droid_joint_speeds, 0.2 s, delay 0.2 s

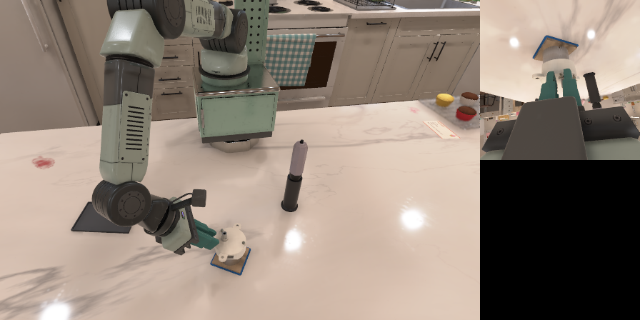R joints 30 66 8 79 27 62 38, 490 -138 83, -10 62 -78, -99 -14 2, 13. Camera 847 -150 596, -76 16 -63, 19 98 2

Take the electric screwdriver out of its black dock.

[-0.26, -0.74, 0.00, 0.83, -0.11, -0.53, -0.07, 0.43]
